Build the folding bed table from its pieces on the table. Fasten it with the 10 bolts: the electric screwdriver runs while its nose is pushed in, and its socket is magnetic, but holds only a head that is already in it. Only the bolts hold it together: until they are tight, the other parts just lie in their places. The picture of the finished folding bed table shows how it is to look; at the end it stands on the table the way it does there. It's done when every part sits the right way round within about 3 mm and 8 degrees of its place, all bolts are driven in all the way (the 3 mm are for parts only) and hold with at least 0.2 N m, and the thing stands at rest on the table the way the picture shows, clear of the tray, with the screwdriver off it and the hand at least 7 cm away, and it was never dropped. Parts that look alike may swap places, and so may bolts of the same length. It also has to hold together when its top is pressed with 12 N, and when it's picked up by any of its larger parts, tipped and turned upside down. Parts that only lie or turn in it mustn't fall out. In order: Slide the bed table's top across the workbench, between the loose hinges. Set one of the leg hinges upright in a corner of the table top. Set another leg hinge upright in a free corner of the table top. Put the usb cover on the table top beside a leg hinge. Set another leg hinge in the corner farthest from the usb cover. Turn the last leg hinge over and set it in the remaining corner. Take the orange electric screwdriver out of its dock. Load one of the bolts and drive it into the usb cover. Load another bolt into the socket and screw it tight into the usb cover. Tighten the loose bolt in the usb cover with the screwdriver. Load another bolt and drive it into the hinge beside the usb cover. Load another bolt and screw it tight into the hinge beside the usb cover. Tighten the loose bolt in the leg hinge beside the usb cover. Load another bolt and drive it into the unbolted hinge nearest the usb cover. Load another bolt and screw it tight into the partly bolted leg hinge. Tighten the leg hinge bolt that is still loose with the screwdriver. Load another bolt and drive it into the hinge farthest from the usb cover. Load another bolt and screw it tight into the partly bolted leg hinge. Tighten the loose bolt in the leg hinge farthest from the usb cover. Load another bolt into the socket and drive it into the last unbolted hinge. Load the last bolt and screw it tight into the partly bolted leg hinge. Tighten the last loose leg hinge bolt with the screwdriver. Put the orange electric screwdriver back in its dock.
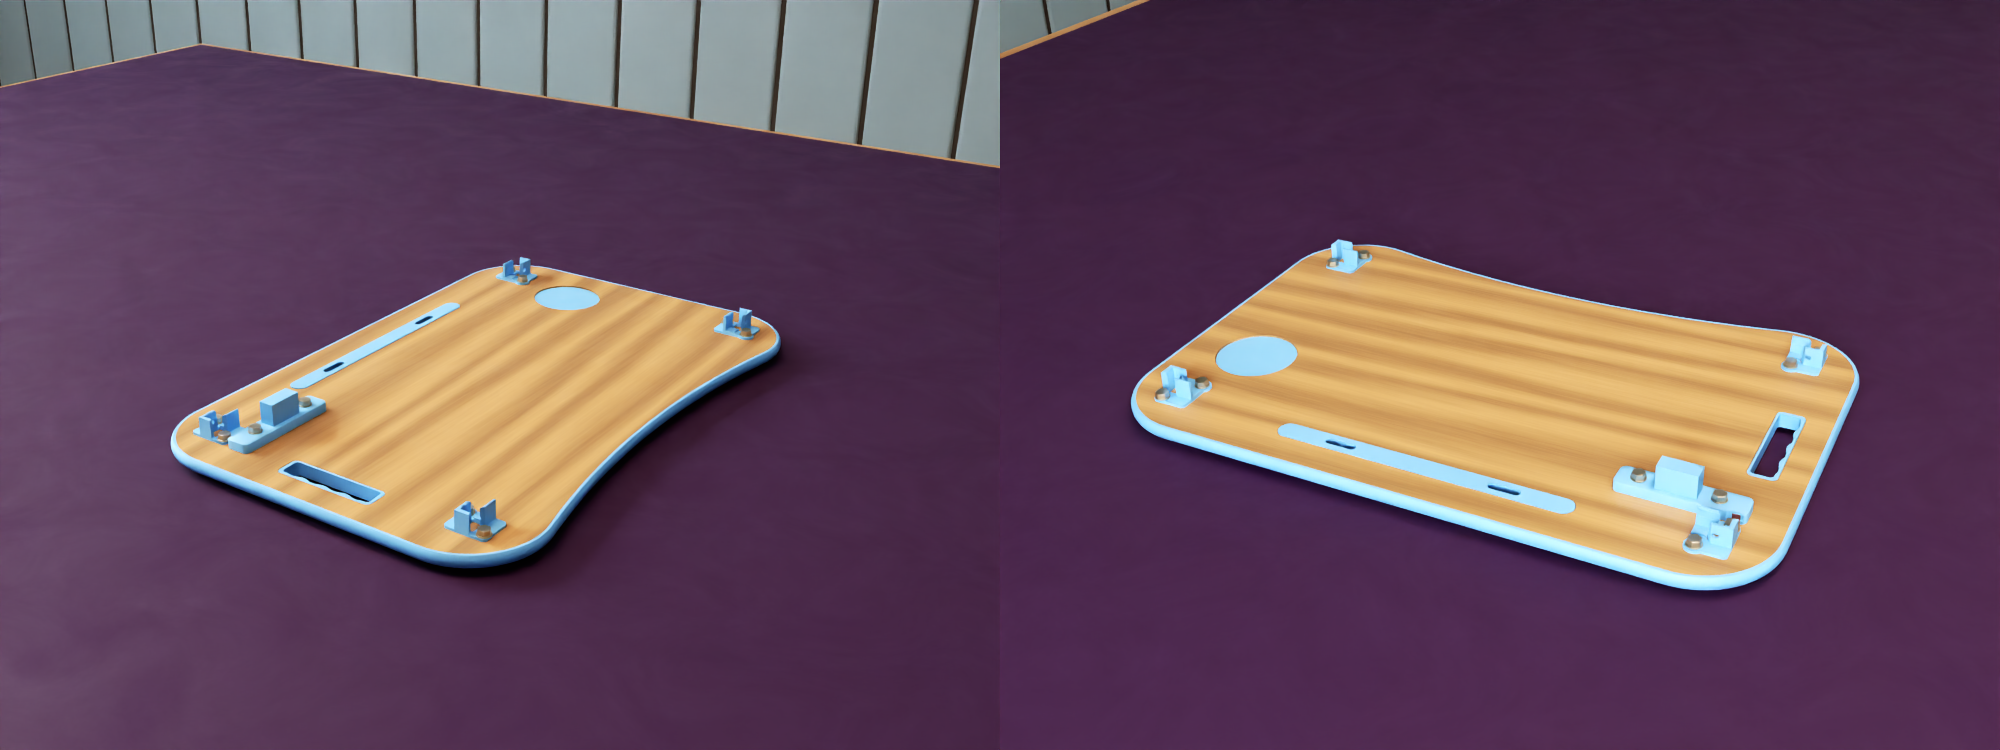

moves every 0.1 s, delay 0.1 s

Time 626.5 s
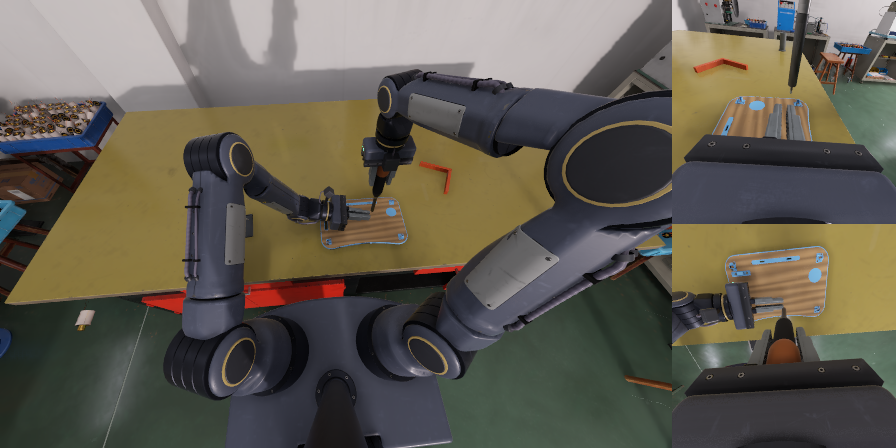C559 R531616349499600500600501508034e561531280 L530659351595531499498500400011e453571324

R539520485499500499500 L537523500502511527497
R540522485 L531523500502509523500
R535523487 L521522500502506516500
R528521488499500500500 L513518499502504510497
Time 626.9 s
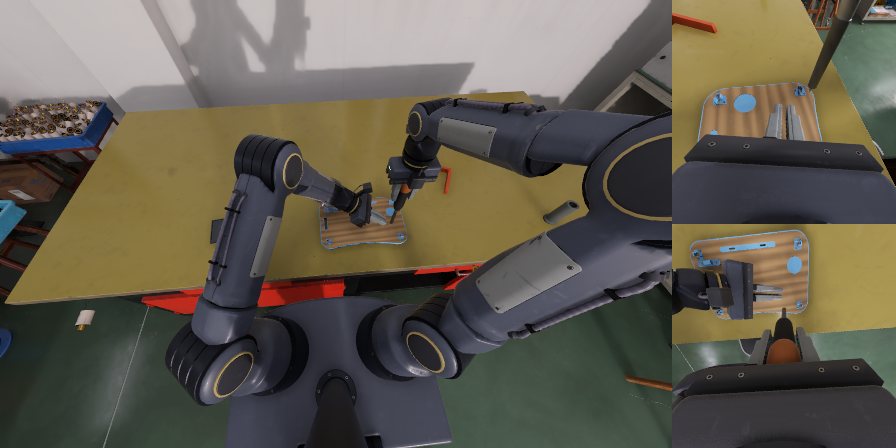C559 R547627343499600499600501508034e566531276 L543670352578561487484500401007e474571319

R521517491 L506514498
R515513493 L502511498
R508508495 L499508499500500500509
R502504497 L499504499500500500497
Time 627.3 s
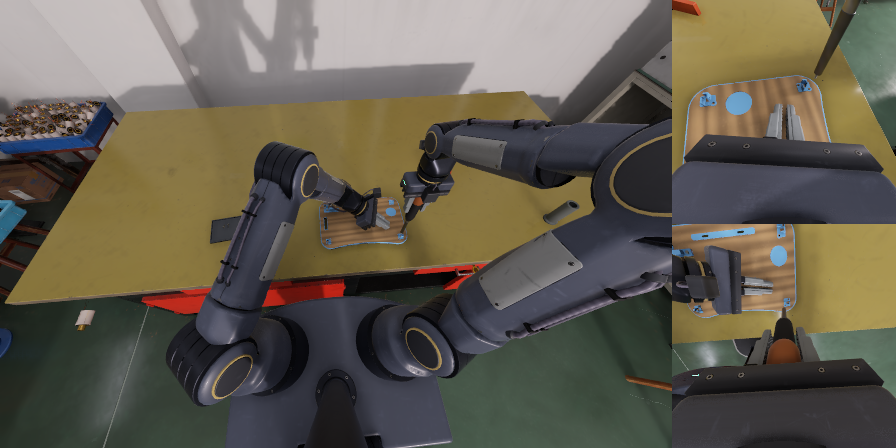C559 R555633340499600498600501508034e568531276 L546674352576564487482500402000e478574319

R500501499
hold
hold
R499498499
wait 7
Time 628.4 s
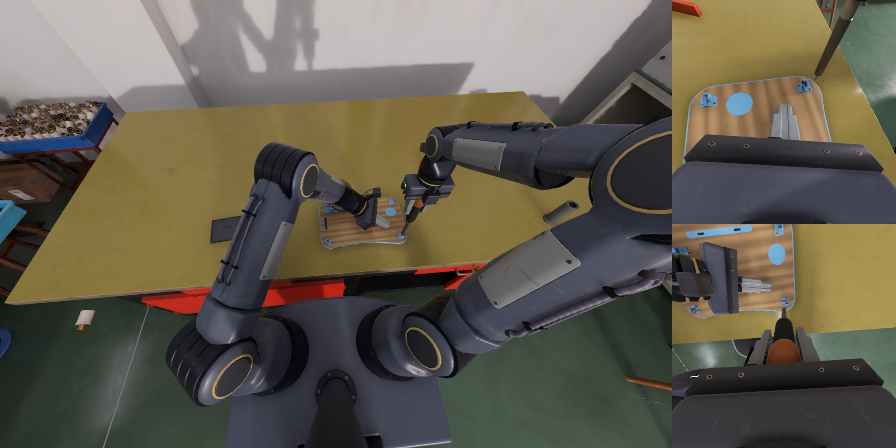C559 R555634340500600498600501508034e567531277 L546674352576563487482500402000e477574320

hold
hold
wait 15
R499500499
R499504499
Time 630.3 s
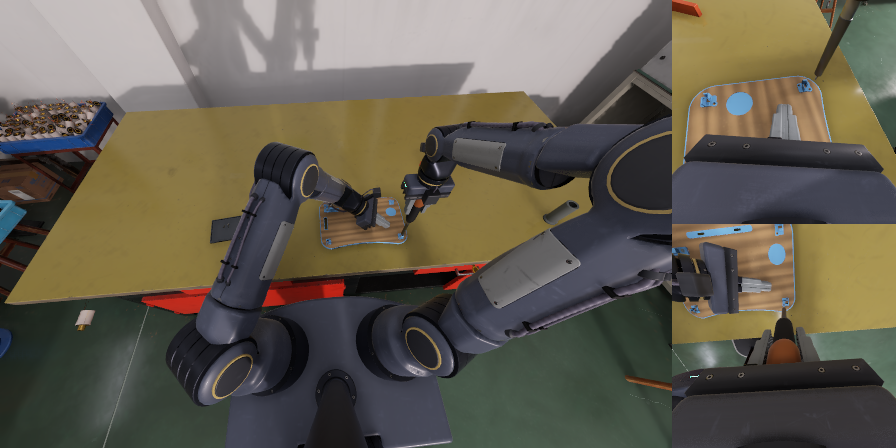C559 R555634340500600498600501508034e567531277 L546674352576563487482500402000e477574320

R499508499
R500511499
R500511499
R500508500
